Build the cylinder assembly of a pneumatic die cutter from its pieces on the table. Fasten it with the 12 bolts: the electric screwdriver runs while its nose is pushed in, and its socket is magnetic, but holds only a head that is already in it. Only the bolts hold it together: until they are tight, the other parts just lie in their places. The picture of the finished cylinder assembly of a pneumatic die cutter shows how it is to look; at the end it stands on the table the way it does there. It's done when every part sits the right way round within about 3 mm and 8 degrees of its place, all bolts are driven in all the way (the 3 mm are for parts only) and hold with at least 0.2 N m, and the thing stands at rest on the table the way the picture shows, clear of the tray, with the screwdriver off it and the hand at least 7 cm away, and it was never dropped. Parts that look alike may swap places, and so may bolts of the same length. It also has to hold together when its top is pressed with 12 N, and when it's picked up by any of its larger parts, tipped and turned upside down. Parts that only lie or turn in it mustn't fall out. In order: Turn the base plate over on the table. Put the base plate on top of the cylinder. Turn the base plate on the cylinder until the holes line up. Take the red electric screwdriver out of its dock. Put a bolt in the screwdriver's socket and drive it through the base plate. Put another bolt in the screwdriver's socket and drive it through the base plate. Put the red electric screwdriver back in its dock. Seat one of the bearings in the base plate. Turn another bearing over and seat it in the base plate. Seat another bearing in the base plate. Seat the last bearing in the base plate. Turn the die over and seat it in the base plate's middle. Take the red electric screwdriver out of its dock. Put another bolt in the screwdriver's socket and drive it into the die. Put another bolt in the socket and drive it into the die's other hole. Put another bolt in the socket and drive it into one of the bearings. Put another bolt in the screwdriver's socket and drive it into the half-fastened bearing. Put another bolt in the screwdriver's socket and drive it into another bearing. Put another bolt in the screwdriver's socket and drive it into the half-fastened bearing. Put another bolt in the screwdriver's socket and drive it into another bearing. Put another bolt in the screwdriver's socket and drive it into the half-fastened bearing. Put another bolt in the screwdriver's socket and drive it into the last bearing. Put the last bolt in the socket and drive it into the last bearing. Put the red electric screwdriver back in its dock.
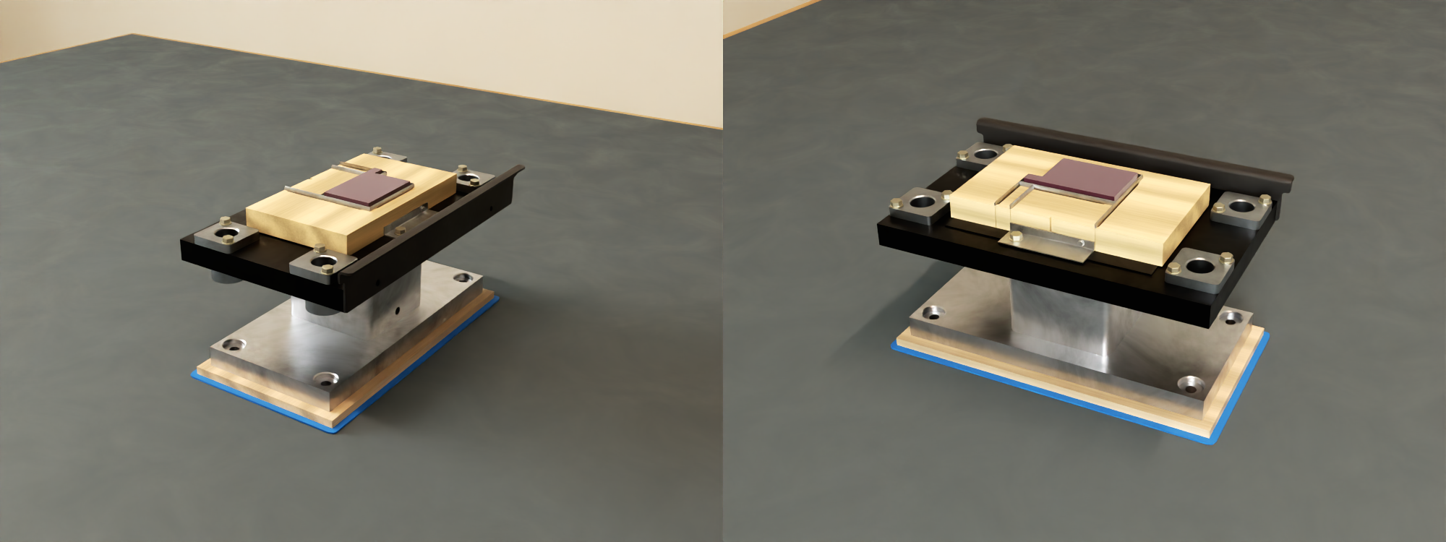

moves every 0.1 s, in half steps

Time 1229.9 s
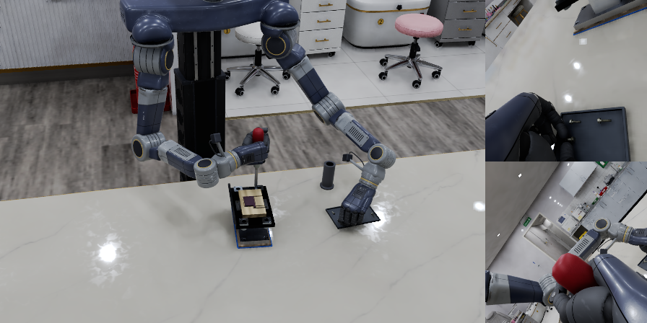C535 R520725619528493596595491471000t535562603i520535571m506536568r491532563l478531560e429748633 L589787586498600497566504575000t517464606i519442608m506456574r490460566l479461560e579733674

L497504500
Rm499509488 L499504501
L499506501
L499508501t500501501
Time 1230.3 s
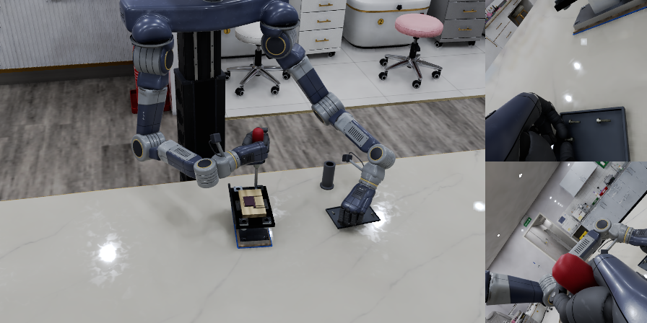C535 R520725619528493596595490471000t535562603i520535571m505536568r491532563l478531560e429748633 L589788586498600497566504575000t517463606i519442607m506456574r490460566l479461560e579733674

L499500501
hold
Lt500501501
Rr498512492l500509489
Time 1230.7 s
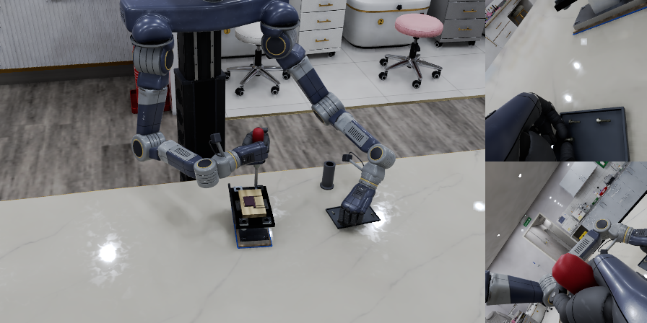C535 R520725619528493596595491471000t535562603i520535571m505536568r491532563l478531560e429748633 L589787586498600497566504575000t517464606i519442608m506456574r490460566l479461560e579733674

hold
hold
hold
hold
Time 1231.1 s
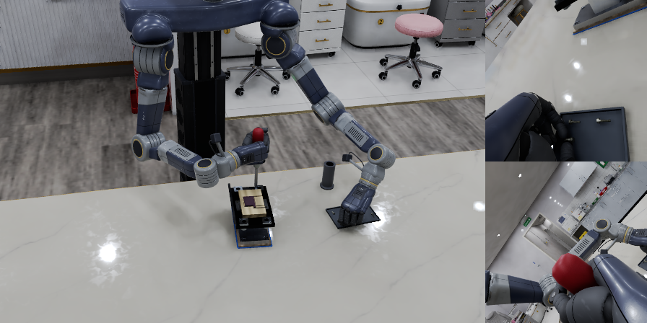C535 R520725619528493596595491471000t535562603i520535571m505536568r491532563l478531560e429748633 L589787586498600497566504575000t517464606i519442608m506456574r490460566l479461560e579733674

Li499499500
Lt500502500
hold
Lt500502501
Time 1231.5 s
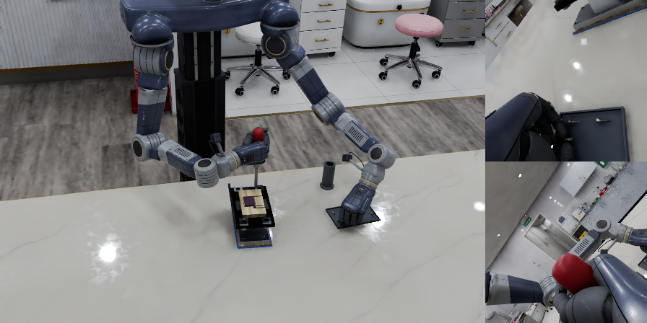C535 R520725619528493596595491471000t535562603i520535571m505536568r491532563l478531560e429748633 L589788586498600497566504575001t517465606i518442608m506456574r490460566l479461560e579733674

hold
hold
hold
Rm500509489
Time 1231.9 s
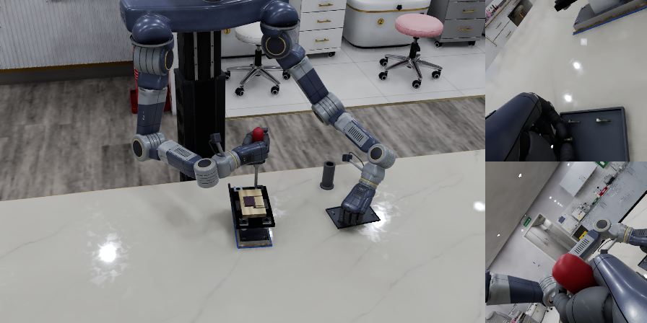C535 R520725619528493596595491471000t535562603i520535571m505536568r491532563l478531560e429748633 L589787586498600497566504575001t517465606i518442608m506456574r490460566l479461560e579733674

Lt500500501
Rl500508489
hold
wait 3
Lt501500501
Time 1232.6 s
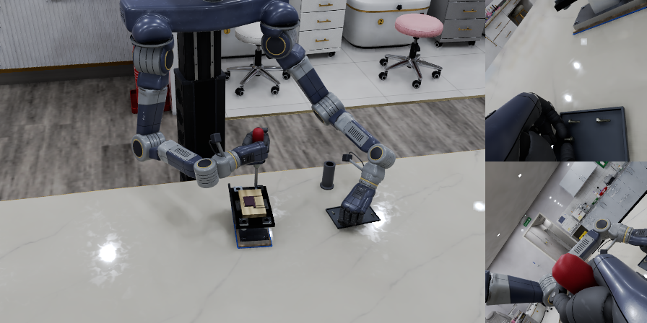C535 R520725619528493596595491471000t535562603i520535571m505536568r491532563l478531560e429748633 L589787586498600497566503575001t517464607i518441608m506456574r490460566l479461560e579733674

Rr499511491
hold
hold
hold
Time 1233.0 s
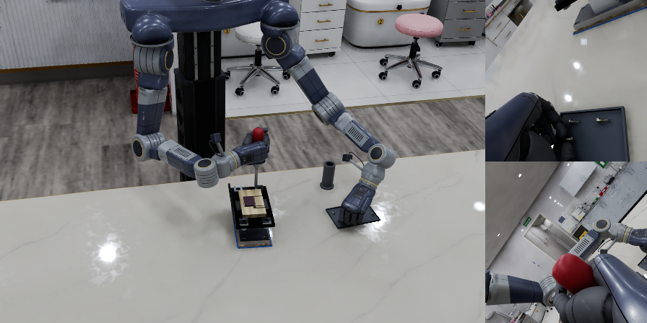C535 R520725619528493596595491471000t535562603i520535571m505536568r491532563l478531560e429748633 L589787586498600497566503575000t518464607i518441608m506456574r490460566l479461560e579733674

L494504500
L493508501t500497500i501505500
hold
Rm501509488 Lt500497500
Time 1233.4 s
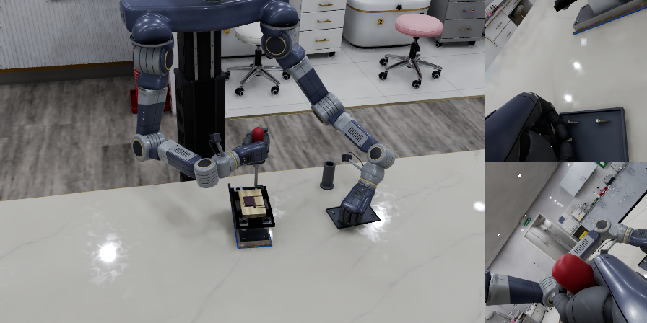C535 R520725619528493596595490471000t535562603i520535571m505536568r491532563l478531560e429748633 L589788586498600497566504575000t518462606i519445607m506456574r490460566l479461560e579734674

Rl500509488 Li500504500
Lt500498500
Ri502510485m500509488l500508489 Lt500500501i500500501
Rr499512492 Lt500500499i500501499l500500499
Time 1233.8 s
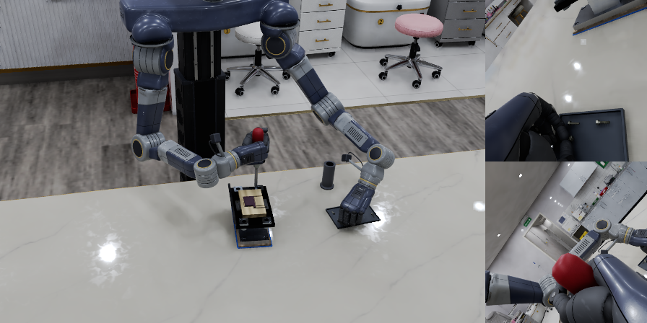C535 R520725619528493596595490471000t535562603i520535571m506536568r491532563l478531560e429748633 L589788586498600497566504575000t518461606i519447607m506456574r490460566l479461560e578734674

Lt501497498i501503498m500500497r500500497l500500498
Lt501496498i501504498l501500497
Lm500500497r500500497
Rm499509488 L497504503m500500497r500500497l501500497
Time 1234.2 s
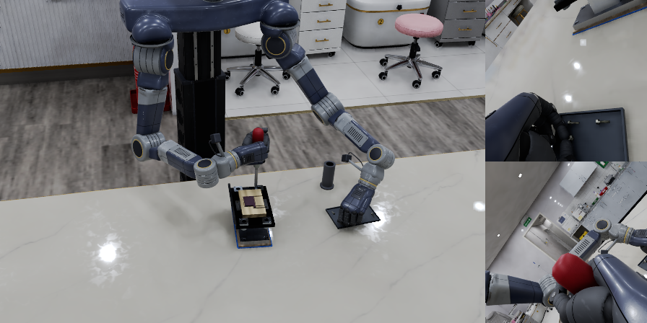C535 R520725619528493596595490471000t535563603i520536571m506536568r491532563l478531560e429748633 L589788586498600497566504575000t518461605i520447606m506456571r491460563l479461557e578734674

L497500503m500500497
L499496501m500500497r500500497l500500498
L497492500t500497499i500503499m500500497r500500497l500500498
Ri502510484 L499488499t500498499m500500497
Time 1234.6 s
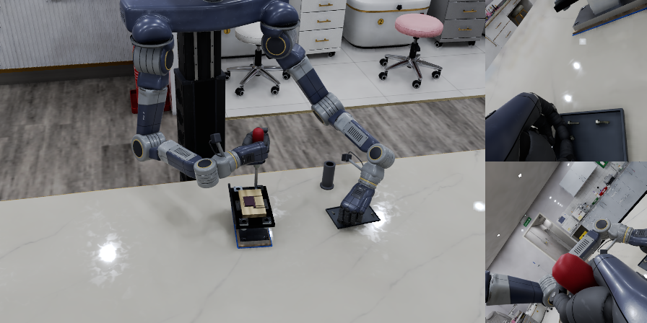C535 R520725619528493596595491471000t535563603i520536571m505536568r491532563l478531560e429749633 L589787586498600497566503575000t518460606i520447607m506456567r491460560l479461554e578734674

L497488500t500497499r499499499l500499499
Rl501508488 L497488500t500496498i500504498m500499498r499499499l500499499
L497492500i501505498m500499498
Rm500509488r498511491 Lm500499498r500499498l500499499
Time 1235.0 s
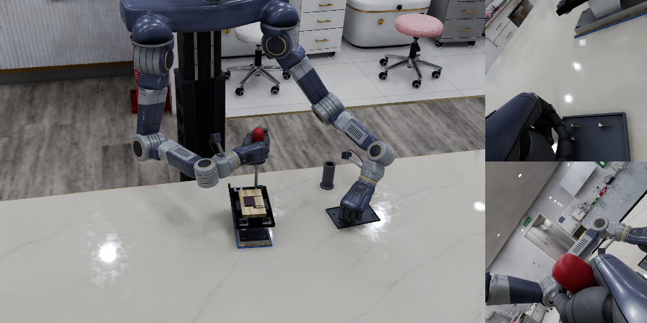C535 R520725619528493596595491471000t535563603i519536571m505536568r491532563l478531560e429749633 L588785586498600497566504575000t518460606i519448608m506455565r490460558l479460553e579733674

Ll500499499
Lm500500499r500499499l500499499
Lr500499499l500499499
L499498501
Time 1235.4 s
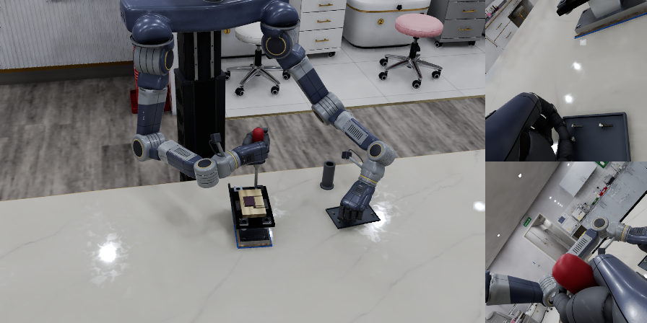C535 R520725619528493596595491471000t535563603i519535571m505536568r491532563l478531560e429749633 L588785586498600497566504575000t518460606i520448608m506455563r490458557l478458551e579733674

R497506500 L497490500500498500500r500499499
R497504500l501508489 L496480499503496503500r500499499
R499500499 L492472497506490508500
R499492499r499512492l499511488 L486468494508482514500
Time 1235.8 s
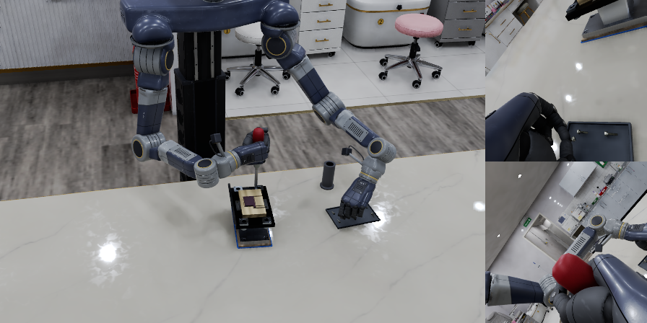C535 R520725619528492596595491471000t535563603i519535571m505536568r491532563l478531560e429749633 L587781585494600500562504579000t518460606i520448608m507455563r490457556l478458551e579733674

R499482501 L475470491514472525500
R500474497i503510484 L466474489520462534500
R503466483508504500500 L460480489523456540500
R509468466513508501500 L459484487524452541500
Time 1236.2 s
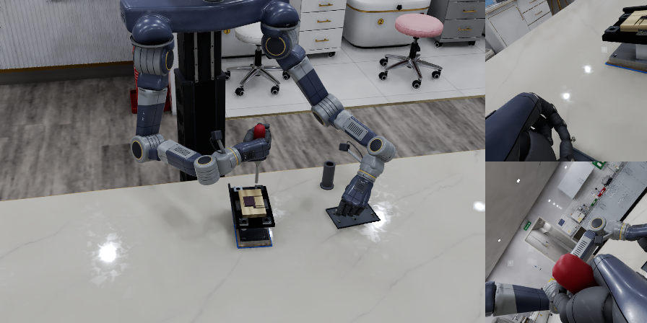C535 R521719616530487594595493469000t535562603i520536571m505536568r491532563l478531560e428748631 L579775583467594509535504594000t518460606i520448608m506455563r490457556l478458551e578734673

R519478445517510503500 L459488487524450541500e486510500
R528488427521514504500 L460488489524452541500i501505497
R536490414524516504500 L462488490523454540500
R536490411525516503500i502510484 L460488489523454540500
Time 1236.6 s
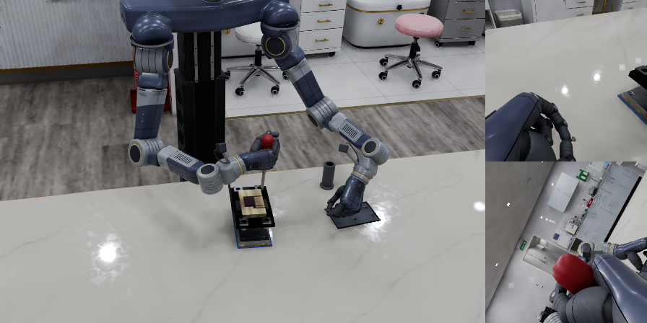C535 R528716599540473588591502459000t535562603i520536571m505536568r491532563l478531560e429746620 L570772580437577507500491600000t518460606i520448608m506455563r490457556l478458551e574737673

R534490410527518504500l500511488 L458488489523452540500
R533492411525518506500e513480451 L455486489524452541500
R533494414525518506500 L453486490524452541500
R534496415527518504500 L453486490523452542500
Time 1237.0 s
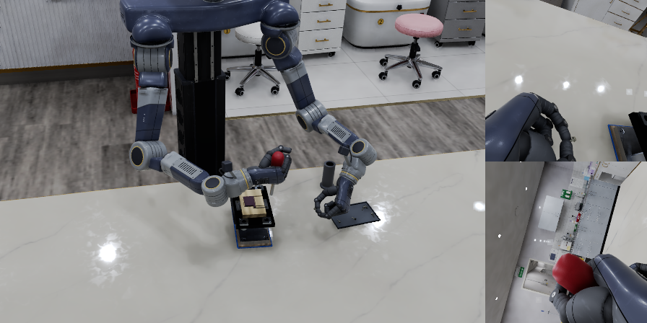C535 R537714579551458575585514450000t535562603i520536571m505536568r491532563l478531560e432742609 L559768577416554492471469591000t518460606i520448608m506455563r490457556l478458551e566742676

R536492414527518504500 L453488493524452544500
R534488410525518506500 L456490496524452541500
R531488407525518506500e526472455 L462490498521458535500
R531488407527518504500 L467492499518466530500t501496498
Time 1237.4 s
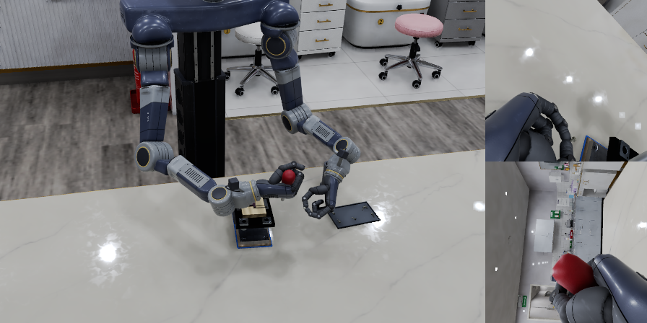C535 R544712558561446558578527444000t535562603i520536571m505536568r491532563l478531560e438737601 L550765575410532470457444571000t518460606i520448608m506455563r490457556l478458551e553747680

R534492407527518504500 L476494499513476521500
R538494411525516506500 L483496500508484514500
R537492418525516506500m501509488 L493498501504492507500
R531490432521514504500
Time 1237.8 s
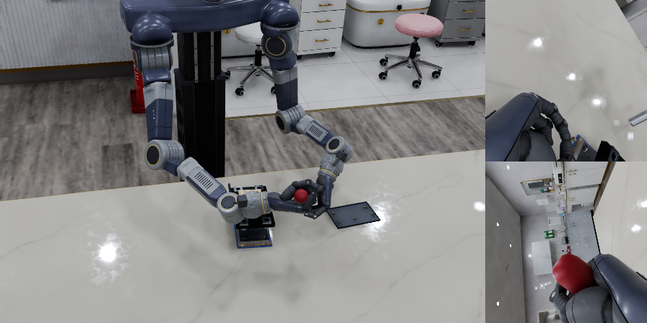C535 R553711538568438540571540442000t535562603i520536571m506536568r491532563l478531560e446730593 L548765574411525462455436563000t518460606i520448608m507455563r490457556l478458551e548748682

R521492453516510504500i501510484 L499498501
R513492473508506503500
R504494487504504501500m500509488 Li500505496
hold
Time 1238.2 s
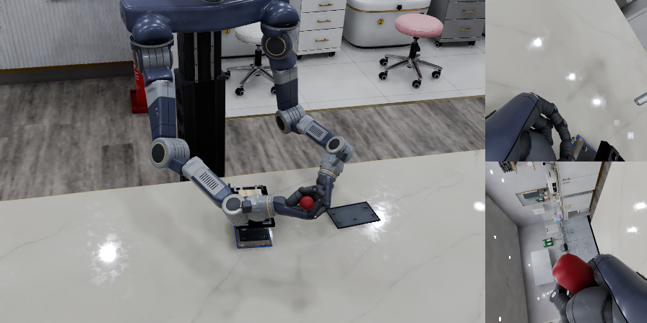C535 R555710532570436533568545442000t535563603i519536571m506536568r491532563l478531560e451726591 L548765574411525462455436563000t518461606i520448608m506455563r490457556l478458551e548748682

hold
R499496504
hold
Ri503510484 Lt501493497i501507495r499500501
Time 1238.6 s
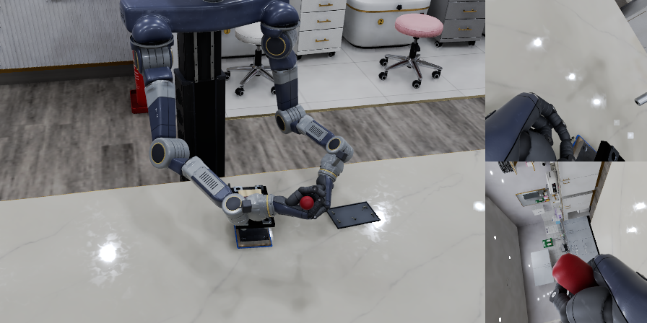C535 R555710532570437533568545442000t535563603i519536571m506536568r491532563l478531560e451727591 L548765574411526462455437563000t518461606i519448608m507455563r490457556l478458551e548748682

Lt502488494i502511492m500500501l500501501
Rl499511489 Lt503485491i504514489
Li504515489
Lt502485490m500500499r500499499l501499499
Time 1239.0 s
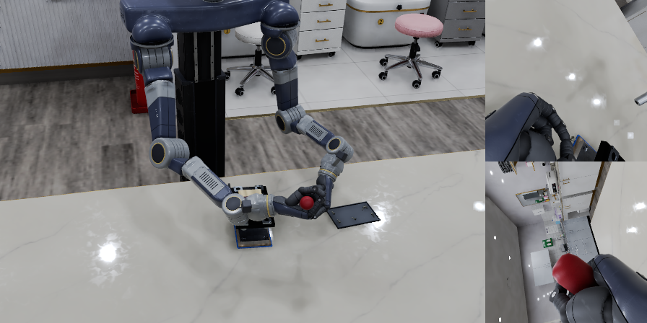C535 R555710532570437533568545442000t535562603i520536571m506536568r491532563l478531560e451727591 L548765574411526462455437563000t518460606i519448608m507455564r489457557l478459552e548748682

Rm500509488
hold
hold
hold
hold
hold
hold
Rl499510488
hold
hold
Ri502510483 Lt502485491
hold
hold
Rr499511491l500510488
Ri501510483 Li504515488
hold
hold
Rl500511488
hold
Ri503510484
hold
hold
hold
hold
Rr499512492
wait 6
R499498504 L499498501499500501500
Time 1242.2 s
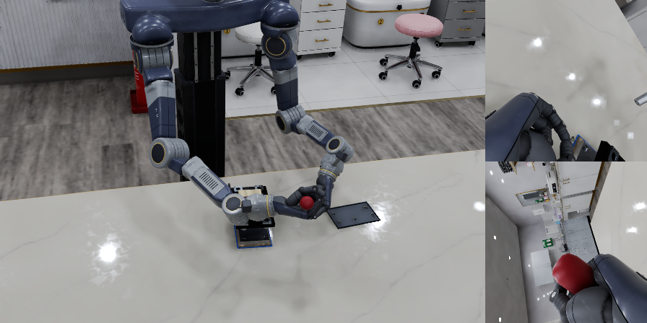C535 R555710532570437533568545442000t535562603i520535571m506536568r491532563l478531560e451727591 L548765574411525462455437563000t518460606i519448608m507455563r490457556l478458551e548748682

R497500508499498499500m499509488 L499498499499502504500
R497504514497494494500 L500496494497506508500
R494512525497488489500e525500509 L499494490497510514500e540490489
R491518537497484486500m500509488 L497492489496512518500
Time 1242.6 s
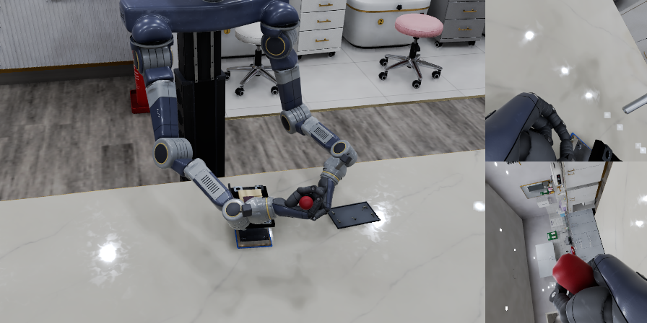C535 R554712536564433538574539446000t535562603i520535571m505536568r491532563l478531560e453727592 L547764572407517467464434566000t518460606i519448608m507455563r490457556l478458551e552747680

R491528545496482484500 L499492490494512520500
R491526545494484483500 L497490492494512517500
R494520537496488487500e531496509 L499492493496510513500i504515487
R496512527497492494500r498511492 L499494496497506508500
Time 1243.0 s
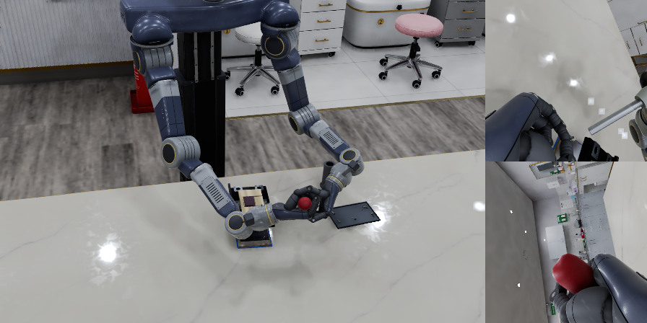C535 R553718544552428546583530453000t535562603i520535571m505536568r491532563l478531560e458727594 L547762570404505474477433571000t518460606i519448608m507455563r490457556l478458551e559745676

R499506518
R500500511
Ri501510483m501509488
L499498501
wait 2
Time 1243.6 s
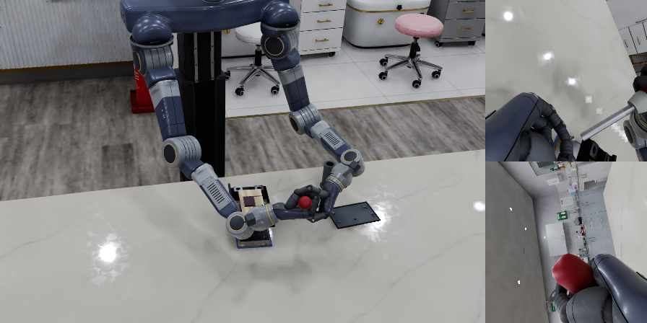C535 R553719546552428547583530454000t535563603i519535571m506536568r490532563l478531560e459728595 L547762570403504474478433571000t518460606i519448608m507455563r490457556l478458551e559744675

hold
Ri503510484r499512492
hold
hold
hold
hold
hold
Rm500509488 Li504516487
Rr499511491
hold
hold
hold
hold
hold
hold
hold
hold
Rr499512492
Lt501486492
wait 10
Ri501510484
hold
L496496501499498504500
L497494500494496508500
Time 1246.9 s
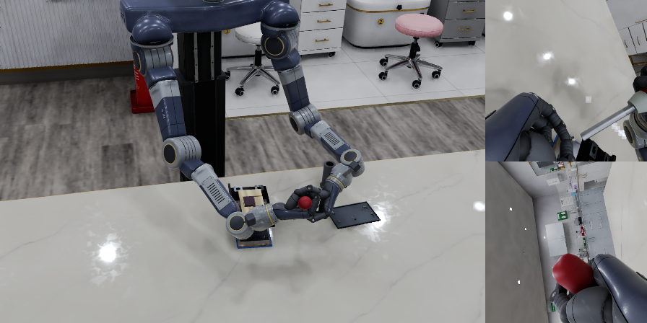C535 R553719546552428547583530453000t535563603i519535571m506536568r491532563l478531560e459728595 L547761570404503474479433571000t518460606i519448608m507455563r490457556l478458551e559745676

L496492499491496511500
Ri503510484 L493492499491496514500
L493492499494496511500
L494494497
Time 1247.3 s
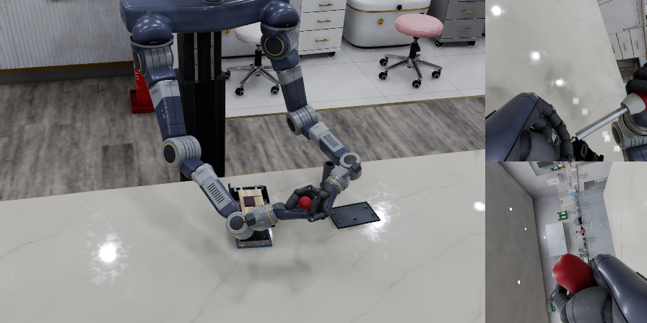C535 R553719546552428547583530453000t535563603i520535571m506536568r491532563l478531560e459728595 L546760569405493471482435574000t518460606i519448608m507455563r490457556l478458551e557745676

L497494497
hold
Li504516486
L499496501
hold
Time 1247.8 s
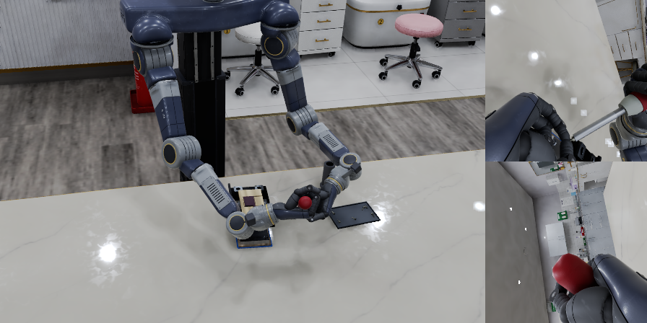C535 R553718546552428547583530453000t535562603i520535571m506536568r491532563l478531560e459728595 L546759569405492471482435574000t518460606i519448608m507455563r490457556l478458551e557745676

hold
L499498501
hold
hold
R497498503497500500500
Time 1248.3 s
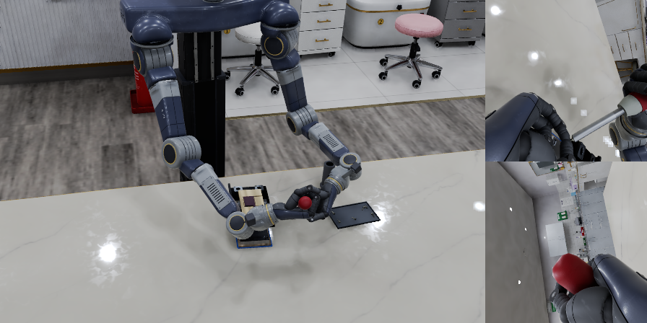C535 R553719546552428546583530454000t535562603i520535571m506536568r491532563l478531560e459728595 L546759569405492471482436574000t518460606i519448608m507455563r490457556l478458551e557745676

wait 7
Rm499509489
hold
hold
hold
Rm500509489
hold
hold
hold
Rm501509488
hold
hold
Rr499511491
hold
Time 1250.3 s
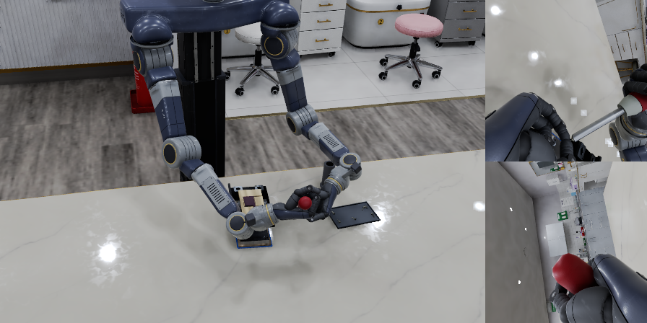C535 R553719546552428547583530453000t535562603i520535571m506536568r491532563l478531560e459728595 L546759569405492471482435574000t518460606i519448608m507455563r490457556l478458551e557745676

hold
Ri501510484
hold
hold
Ri502510484
hold
hold
Ri503510484
Rm500509489
hold
Rr498512492
hold
hold
Lt500487493
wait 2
Li504517485
hold
Rr499512492
hold
Lt500492496i502511492
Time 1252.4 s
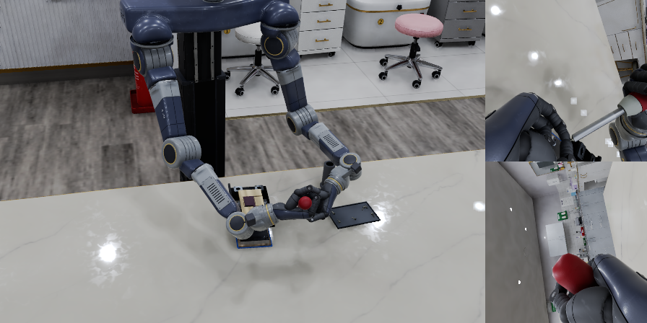C535 R553719546552428547583530453000t535562603i520535571m506536568r491532563l478531560e459728595 L546759569405492471482435574000t518460606i519448608m507455563r490457556l478458551e557745676

Lt500499500i500502499
Rm499509488 Lt500501500i500499500
Lt500503500i499497500
Lt500504500i499496500
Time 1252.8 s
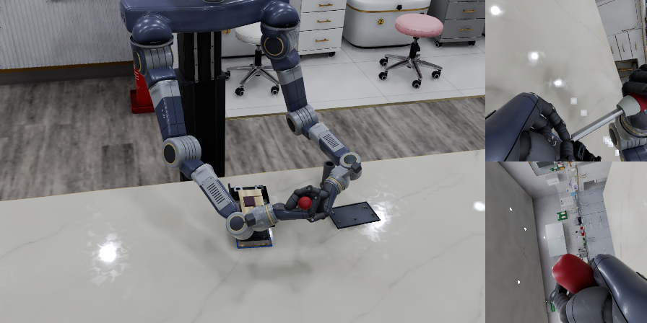C535 R553719546552429547583530453000t535562603i520535571m505536568r491532563l478531560e459728595 L546759569405492471482436574000t518462606i519446608m507455563r490457556l478458551e557745676

Rm500509488 Lt500507500i499492500m500500502r500501501l500501501
Rr499511491 Lt500505500m500501506r500500503l500500503
Lr500501505l500501504
Lm500500506r500501503l501502506
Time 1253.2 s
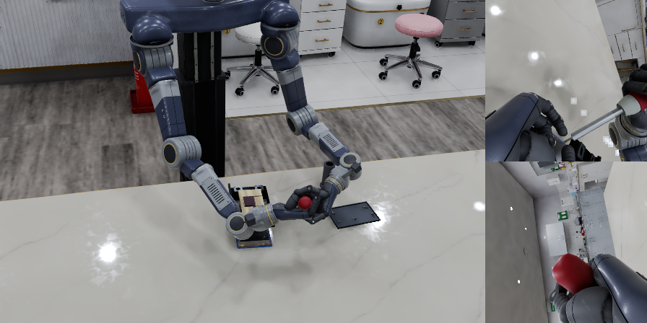C535 R553719546552429547583529453000t535562603i520535571m505536568r491532563l478531560e459728595 L546759569405492471482436574005t518467606i518439608m507456568r490458560l478459554e557745676

Lm500500506r500502506
Ll500501502
R499496501500500500500m501509488 Lr500502503l500500502
Lm500500501r500500502
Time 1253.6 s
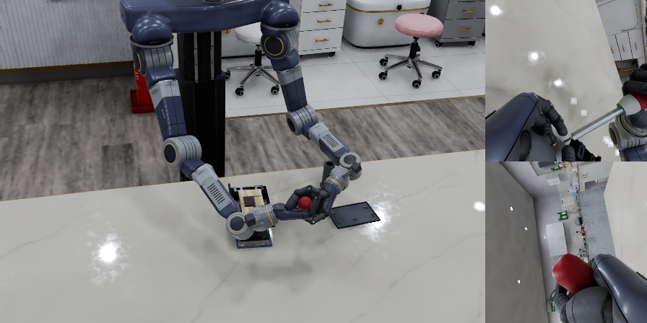C535 R553719546552428547583529453000t535562603i520535571m505536568r491532563l478531560e459728595 L546759569405492471482436574005t518468606i518438608m507456573r490460565l478460558e557745676

R499494499
R497490497 L499500501l500501501
R494486500497498500500 L499502504
R490484507493496499500 L500504508499502499500
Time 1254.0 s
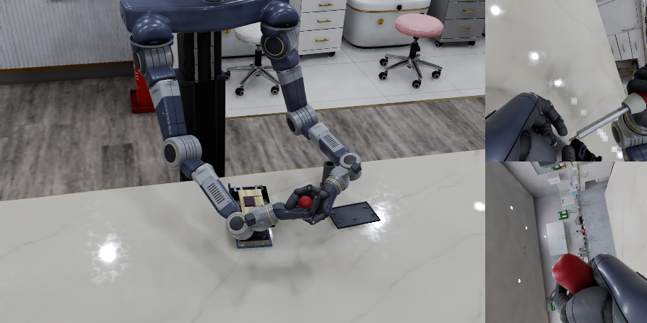C535 R553717545551429548584528454000t535562603i520535571m506536568r491532563l478531560e459727594 L546760569405493471482436575005t518468606i518438608m507456574r490460566l478461560e557745676

R484482521483492497500r499512492 L500506514494504494500
R476482538472486494500i501510484 L500504517489508489500l501500500
R467482558460480491500 L499498518483514480500
R460484573452478491500 L500492517477520472500
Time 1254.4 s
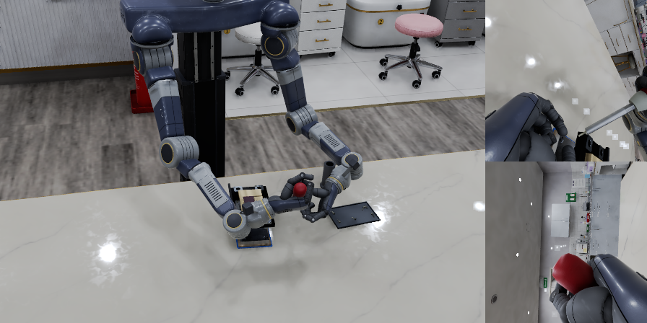C535 R547715555541441569590514459000t535563603i519536571m506536568r491532563l478531560e458727593 L547760573402501479482446582005t518468606i518438608m507456574r490459566l479461560e557746676

R455486585449476491500m500509488 L499486516472524466500
R456486589449474491500 L497482517468526462500
R462486586452476491500i503510484 L497482517468528459500
R464486583456480493500e472510503 L496482518468528459500e523490497
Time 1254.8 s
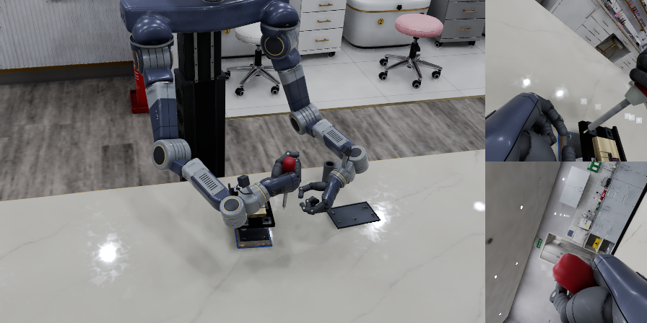C535 R538713575524468592596496473000t535563603i519535571m506536568r491532563l478531560e451730594 L546758577404527496488471595005t518468606i518438608m507456574r490459566l479461560e560744675

R464488583465486496500 L494482520466528460500
R464490586473494499500 L493482521466528460500
R467492592483502500500 L493482521468528462500
R469492596487506501500 L493482521468528462500
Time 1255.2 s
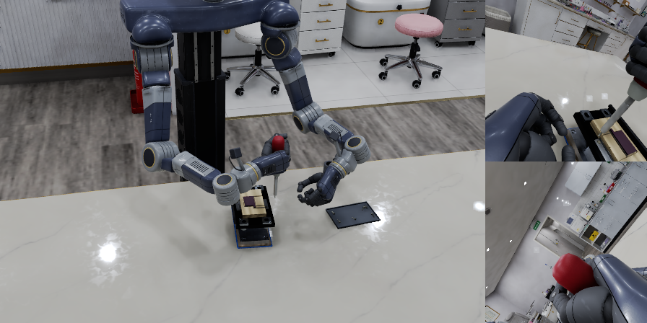C535 R531712594522484596597491477000t535563603i520535571m506536568r491532563l478531560e442738603 L546756581416554504504498600005t518468606i518438608m507456574r490459566l479461560e563743676

R467496598492508503500 L496482521466526460500
R469502590493510501500 L496484521466526460500
R474510571496508501500 L496484521468528462500e510496507
R483514545496504501500 L493484521469528460500
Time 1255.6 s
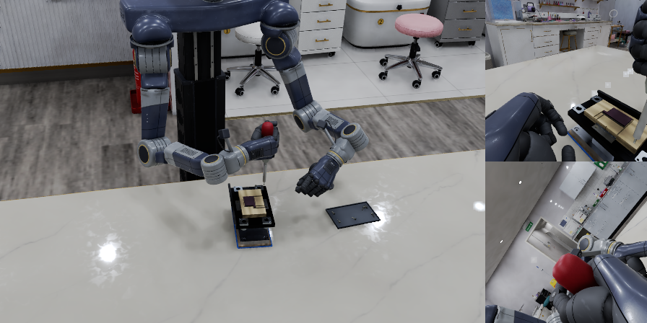C535 R526714611529488595595492470000t535563603i520535571m506536568r491532563l478531560e435747622 L546753586437577503527519595005t518468606i518438608m507456574r490459566l479461560e563743677

R491518525 L493484521468528459500
R496518513 L490486521466528460500
R497516506 L491486523468528462500
R499508501l499510489 L493488524469528463500
